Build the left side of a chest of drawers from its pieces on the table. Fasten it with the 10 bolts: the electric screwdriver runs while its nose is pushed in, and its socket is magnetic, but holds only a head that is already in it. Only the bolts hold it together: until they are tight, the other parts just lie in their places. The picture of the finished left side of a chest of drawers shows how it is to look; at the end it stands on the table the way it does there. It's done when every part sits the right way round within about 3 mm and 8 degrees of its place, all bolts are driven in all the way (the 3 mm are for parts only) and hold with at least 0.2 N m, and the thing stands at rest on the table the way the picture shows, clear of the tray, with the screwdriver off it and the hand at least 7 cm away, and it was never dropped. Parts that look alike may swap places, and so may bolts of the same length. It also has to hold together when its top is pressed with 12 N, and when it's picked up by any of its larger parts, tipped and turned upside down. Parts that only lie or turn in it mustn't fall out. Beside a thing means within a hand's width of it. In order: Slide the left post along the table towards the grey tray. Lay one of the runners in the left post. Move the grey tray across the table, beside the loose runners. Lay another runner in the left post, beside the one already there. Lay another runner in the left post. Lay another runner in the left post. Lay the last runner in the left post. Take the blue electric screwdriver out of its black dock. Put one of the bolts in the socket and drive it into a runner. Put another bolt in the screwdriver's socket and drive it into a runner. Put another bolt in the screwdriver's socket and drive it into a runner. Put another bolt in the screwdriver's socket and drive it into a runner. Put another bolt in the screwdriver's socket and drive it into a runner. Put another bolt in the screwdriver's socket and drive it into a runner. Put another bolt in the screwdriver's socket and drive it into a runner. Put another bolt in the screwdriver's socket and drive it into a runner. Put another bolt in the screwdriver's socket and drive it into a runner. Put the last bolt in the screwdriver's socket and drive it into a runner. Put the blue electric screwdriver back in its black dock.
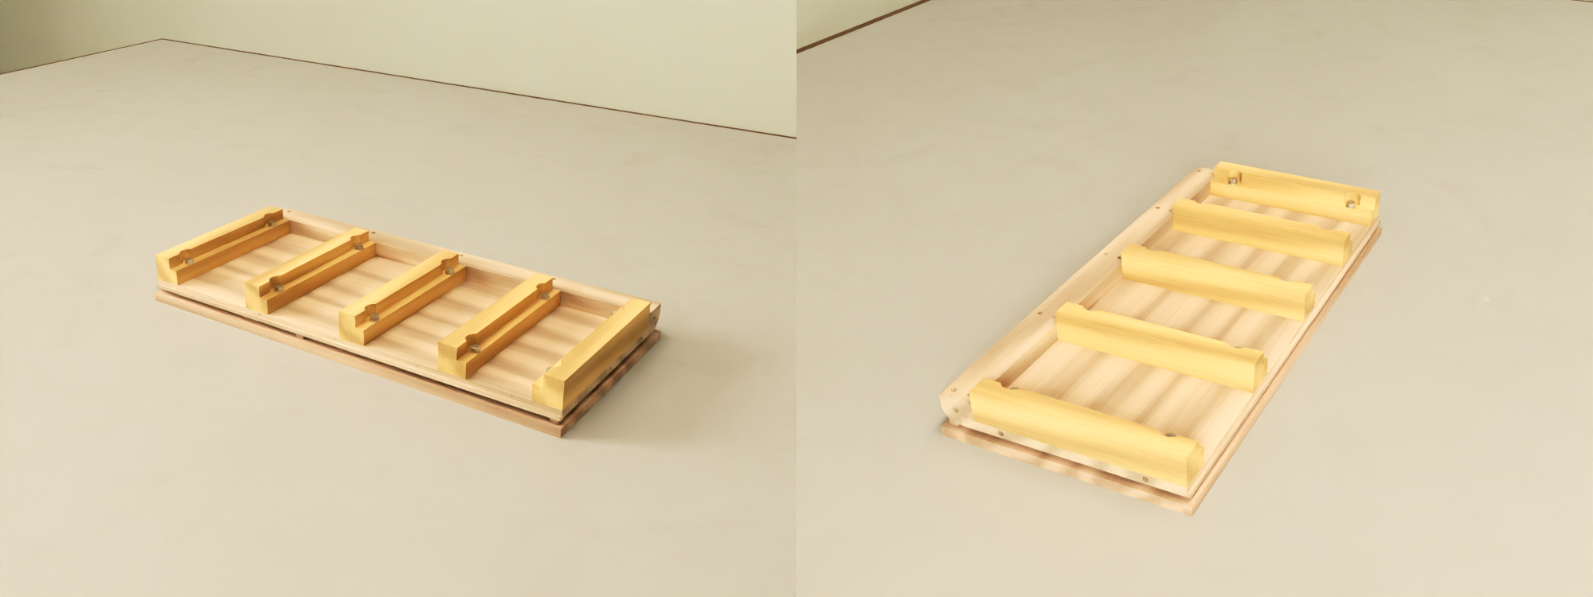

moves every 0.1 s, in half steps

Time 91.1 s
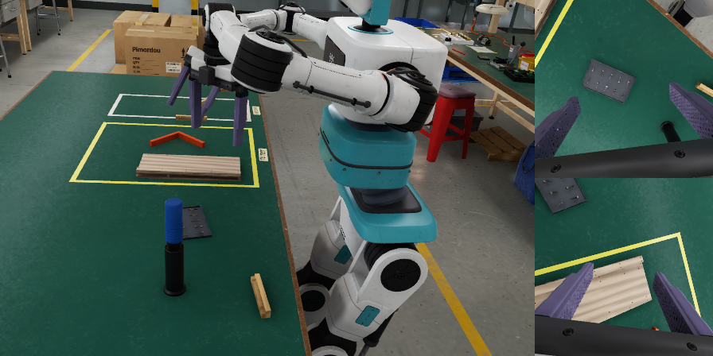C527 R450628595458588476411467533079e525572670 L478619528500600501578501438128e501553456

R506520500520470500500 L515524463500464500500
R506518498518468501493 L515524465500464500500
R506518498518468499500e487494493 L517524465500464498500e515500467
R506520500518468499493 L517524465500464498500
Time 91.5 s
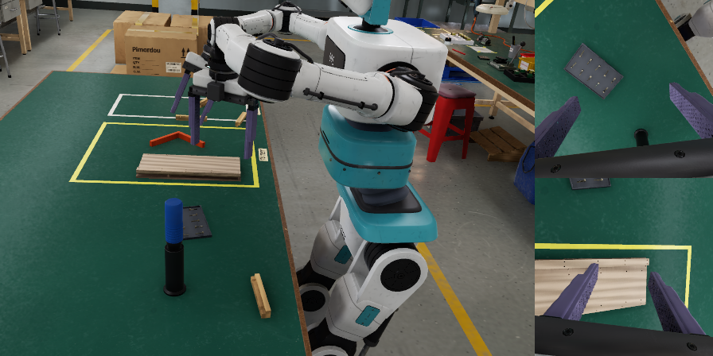C527 R451632594464591479407464505065e522571668 L482624520500600501593501462128e504554448

R506520500516468499500 L515524465500462500500
R506520498516468499493 L517524467500462500500
R506518498516468499500 L517522465498464500500
R506518498516468497493 L515520465500464500500
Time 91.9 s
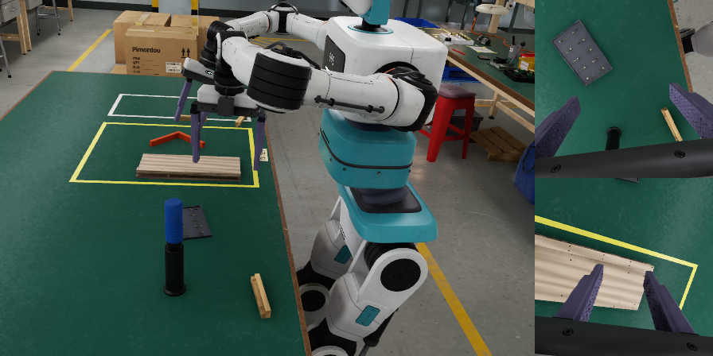C527 R453637594469594482409466477051e519572666 L485629512499600500600501490128e507555441

R506520500514468497500 L515522465500462498500
R506520500514466497496 L517524465500462498500
R506518500514466497500 L517524465500464500500
R506518498514466497500 L517522465500464500500
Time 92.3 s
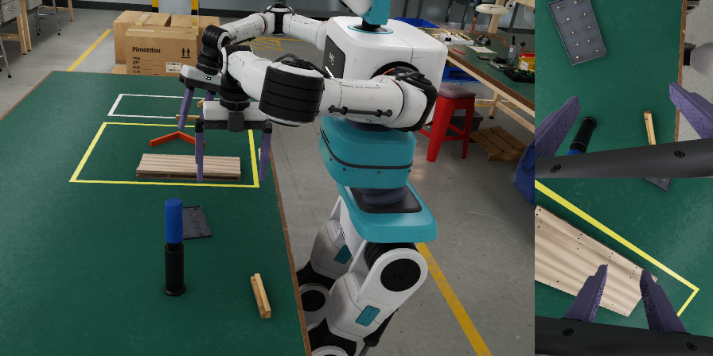C527 R454641594476596486418472451047e516572664 L489634504499600501598501519128e512558433

R506518500512466497500e487496491 L517522465500464500500
R506520500512466497500 L515522465500464500500
R506520498512466497500 L515522465500462500500
R506518498510466497497 L515524465498462498500
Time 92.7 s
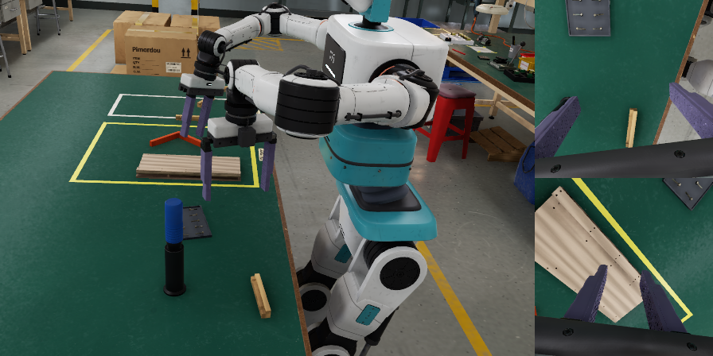C527 R455645593481598489434479428047e512572661 L492639496499600501588500547128e517560427

R506516500510466497500 L515522463498464498500
R508516503510466495500 L517520465500464500500
R508516501508466495507 L517522465500462500500
R506518498508466495500 L517524463500464500500
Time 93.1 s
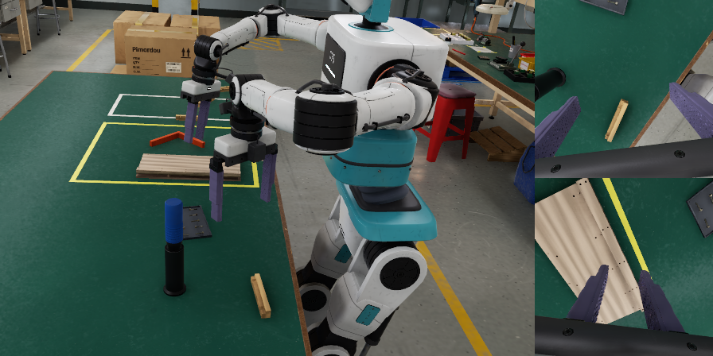C527 R457649593487599492455487412044e510573659 L496644488500600500571500570128e524563420

R506518500508466495500 L517524465500464500500
R506516500508464495500 L517526465500462500500
R506518500508464495500 L515526465500462500500e534508479
R506520500507466493500e485498485 L517524465500464500500
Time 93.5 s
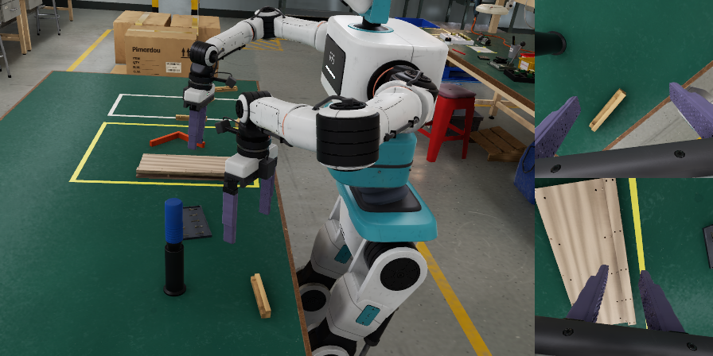C527 R458653593493600495480494402044e507574657 L500650480499600501548500588128e532566415

R506522500507466493500 L515522465500464500500e536512479
R506526500506464495500 L517522465498464500500
R506536500506472495500 L517524465498462500500
R502540500504482496500 L515522465500462500500
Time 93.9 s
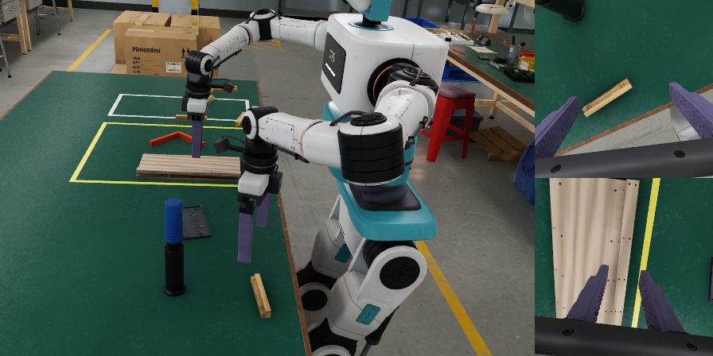C527 R459660593499600499503499400044e504575653 L503655473499600500521500598128e540569410

R502534498 L515524465500464500500
R500524500500498500500 L517524465500464500500
R500512502 L517528465500464500500
L515530465500464500500
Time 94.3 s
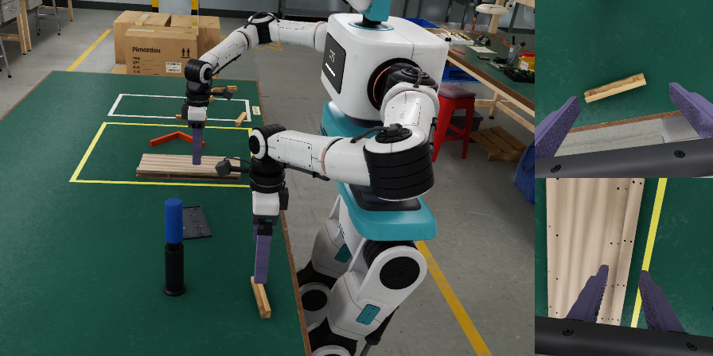C527 R459664593499600500505500400044e503577652 L507661465500600500493500600128e549572407

L514538471500470500500
L510544479500480500500
L503538488500488500500
L500524496
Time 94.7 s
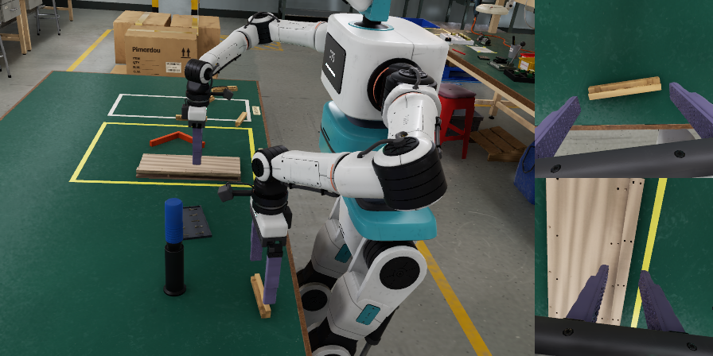C527 R460664593499600500505500400044e503577652 L509669461500600500479499598128e553574406

L500512500
hold
hold
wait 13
R500504500
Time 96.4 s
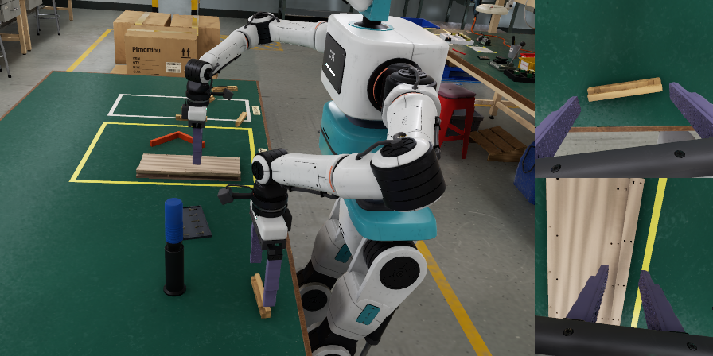C527 R460664593499600499505500400044e503577652 L509670461500600500479500598128e552575406

R500510498
R498518498
R498528500
R498534502
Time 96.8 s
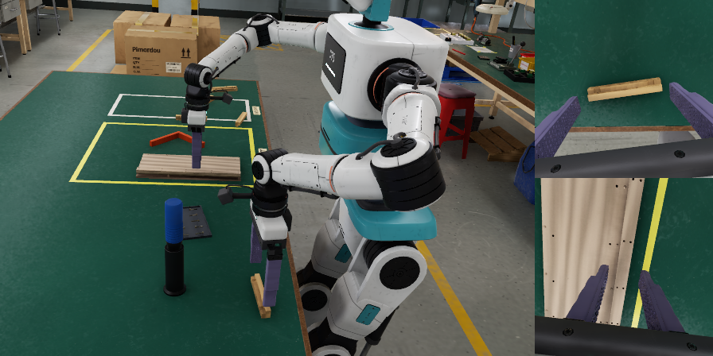C527 R459668593499600499505500400044e502579651 L509670461500600500479500598128e552575406

R500534500
R500528500
R500520500
R500512500
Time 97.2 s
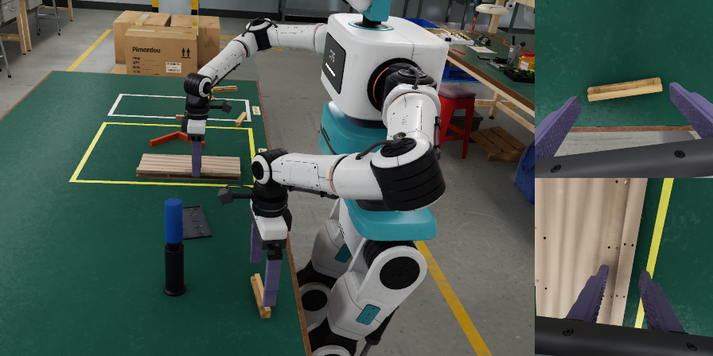C527 R459675593499600500505500400044e502582650 L509670461500600500479500598128e552575406

hold
hold
R500500500500500500460
R500500500500500500460
R500500500500500500460
